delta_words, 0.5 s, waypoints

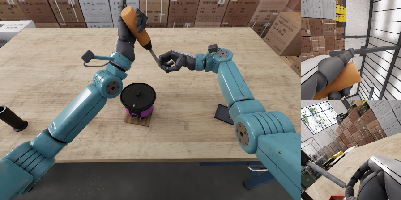R 32 343 446, -86 22 -46, -47 0 88, 0, tips 18 39 106, 19 51 108, 7 45 63. L -2 132 405, 70 -71 0, 7 7 -99, 0, tips 65 -96 78, 20 -28 80, 5 -27 68. Base. Head 0 50. Camera 502, 0 77 64, 100 0 0

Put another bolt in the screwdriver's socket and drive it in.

R left 3 up 7 near 2 tipaway 0t502513491i502489493m500500500 L right 1 up 1 tipaway 0t500501502i501499489m500496492
